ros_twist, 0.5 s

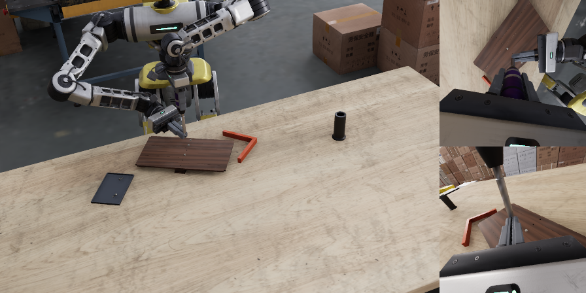R 398 20 81, 74 63 -23, 64 -77 0, 2. L 408 27 210, -1 0 -100, -97 -26 1, 33. Base. Camera 1942 86 1139, -81 3 -59, 9 99 -7

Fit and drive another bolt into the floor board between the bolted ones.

right_twist: {linear: {x: 0.005, y: 0.002, z: -0.001}, angular: {x: 0.00, y: 0.00, z: 0.00}}
right_gripper: {position: 0.000}
left_twist: {linear: {x: 0.000, y: 0.000, z: 0.000}, angular: {x: 0.00, y: 0.00, z: 0.00}}
left_gripper: {position: 0.015}
cmd_vel: {linear: {x: 0.000, y: 0.000}, angular: {z: 0.000}}
